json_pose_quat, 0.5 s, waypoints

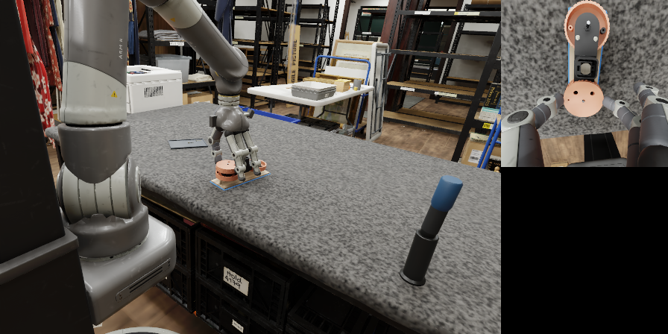R 479 49 71, 1 -3 -100, -18 -98 3, 68, tips 0 -48 176, 30 95 177, 0 43 178, -30 94 176. Base. Camera -186 -488 427, 76 52 -40, 59 -81 7
{"arm": {"position": [0.479, 0.049, 0.071], "rotation": [0.014, 0.996, -0.089, 0.006], "gripper": 0.068, "thumb": [0.000, -0.048, 0.176], "index": [0.030, 0.095, 0.177], "middle": [0.000, 0.043, 0.178], "ring": [-0.030, 0.094, 0.176]}, "base": [0.000, 0.000, 0.000]}

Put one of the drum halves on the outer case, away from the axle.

{"arm": {"position": [0.479, 0.050, 0.060], "rotation": [0.019, 0.996, -0.089, 0.009], "gripper": 0.050, "thumb": [0.000, -0.042, 0.175], "index": [0.030, 0.094, 0.177], "middle": [0.000, 0.034, 0.176], "ring": [-0.030, 0.095, 0.176]}}
